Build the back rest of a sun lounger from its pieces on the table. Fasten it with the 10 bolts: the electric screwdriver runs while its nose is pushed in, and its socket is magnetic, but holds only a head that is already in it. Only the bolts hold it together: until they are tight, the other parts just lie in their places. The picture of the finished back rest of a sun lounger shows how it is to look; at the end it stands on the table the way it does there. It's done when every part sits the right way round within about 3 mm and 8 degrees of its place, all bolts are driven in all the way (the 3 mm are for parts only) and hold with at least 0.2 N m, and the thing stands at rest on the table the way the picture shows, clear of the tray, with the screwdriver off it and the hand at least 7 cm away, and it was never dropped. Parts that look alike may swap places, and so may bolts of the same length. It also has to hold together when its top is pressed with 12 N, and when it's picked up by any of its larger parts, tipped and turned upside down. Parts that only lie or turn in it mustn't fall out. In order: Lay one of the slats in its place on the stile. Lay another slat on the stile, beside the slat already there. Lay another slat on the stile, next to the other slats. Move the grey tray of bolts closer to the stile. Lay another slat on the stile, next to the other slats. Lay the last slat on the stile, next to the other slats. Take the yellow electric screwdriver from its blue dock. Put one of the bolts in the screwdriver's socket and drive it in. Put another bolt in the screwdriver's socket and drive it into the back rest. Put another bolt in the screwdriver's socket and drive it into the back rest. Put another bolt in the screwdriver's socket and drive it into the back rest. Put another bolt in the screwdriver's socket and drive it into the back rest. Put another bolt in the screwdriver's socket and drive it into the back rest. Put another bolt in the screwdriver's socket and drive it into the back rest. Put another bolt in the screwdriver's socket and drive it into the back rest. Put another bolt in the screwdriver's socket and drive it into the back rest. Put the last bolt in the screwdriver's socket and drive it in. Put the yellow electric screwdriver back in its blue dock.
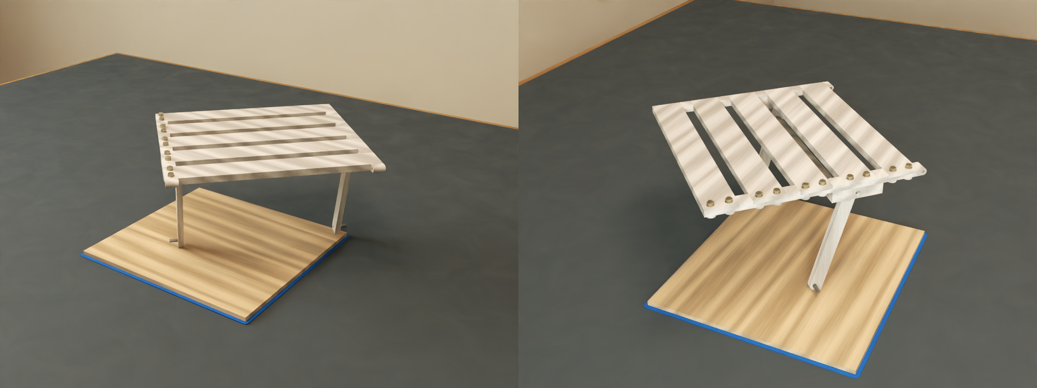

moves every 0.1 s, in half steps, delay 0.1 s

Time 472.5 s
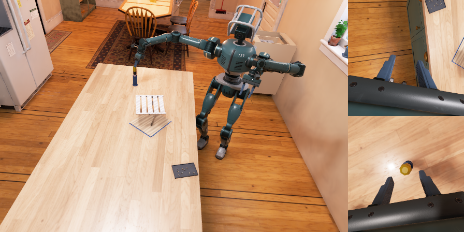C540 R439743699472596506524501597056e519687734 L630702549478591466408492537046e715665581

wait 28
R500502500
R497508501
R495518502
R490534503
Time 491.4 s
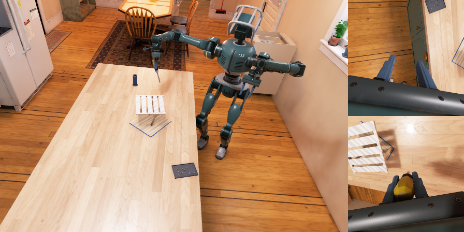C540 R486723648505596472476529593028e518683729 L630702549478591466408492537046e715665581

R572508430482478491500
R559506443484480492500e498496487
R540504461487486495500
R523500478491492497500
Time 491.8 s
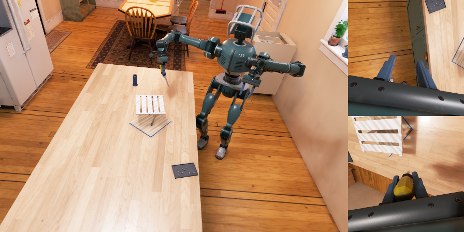C540 R500725635515591462465541584028e517683726 L630703549478591466408492537046e715666581

R507500492
hold
hold
hold
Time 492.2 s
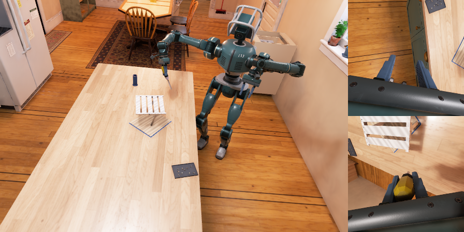C540 R502725633517590460464543582028e517683725 L630702549478591466408492537046e715666581

hold
B501501500
B503503498
B505505496
B509509494
B512512491
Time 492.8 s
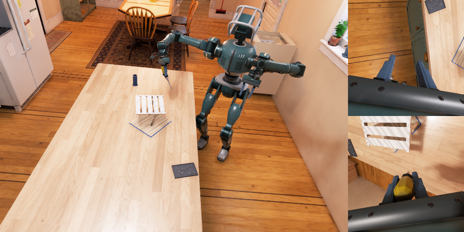C540 R502725632516590460464543583028e518683724 L630702547478591466408492538046e714666577

B515515489
B518518487
B521521486
B523523484
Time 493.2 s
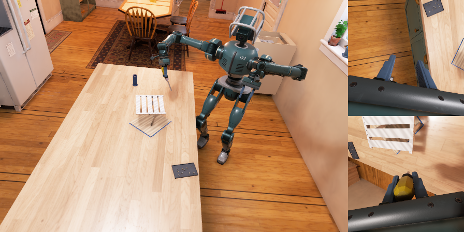C540 R502725628515590459467544584028e522683718 L627702538476591467409492541046e712666564

B526526482
B529528479
B531529478
B533532477
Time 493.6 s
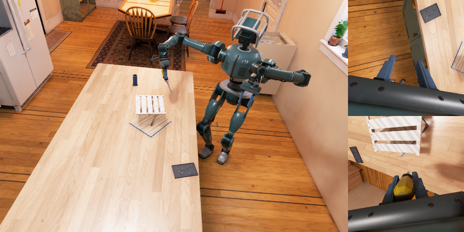C540 R502725620512590458472543586028e527683709 L621702523475591468412492547046e708666543

B534533477
B535534476
B536536474
B538537473
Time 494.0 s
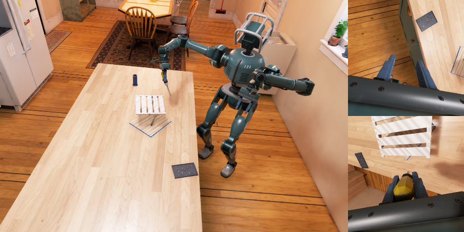C540 R501725610509590458478543587028e533683696 L613702504472591470416492553046e701666518

B539537473
B539537473
B539538472
B539538473
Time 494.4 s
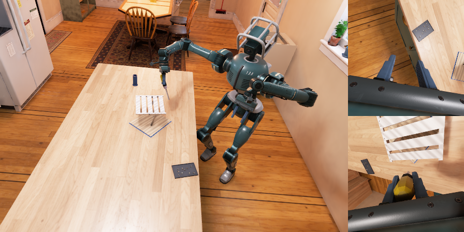C540 R499725599506590457486543589028e538683682 L602702484470591473420492560046e690666490

B538537474
B538537473
B538537473
B537535475
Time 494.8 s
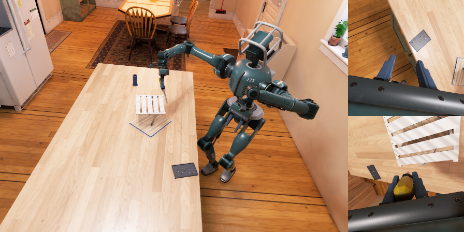C540 R497725588502590457493543590028e543683668 L589702466468591475426492566046e678666464

B535534476
B533532477
B531530478
B529528480
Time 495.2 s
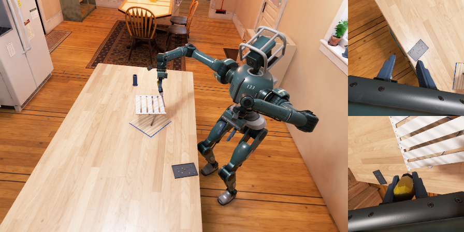C540 R493725579499590457500543590028e545683655 L577703450466591478431492571046e666666443

B526527481
B524524483
B522522484
B519519486
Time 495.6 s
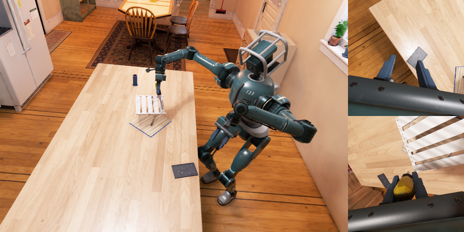C540 R491725572497590457505543590028e546683646 L567702438465591480435492575046e656666427

B516516489
B513513491
B510510493
B507507495
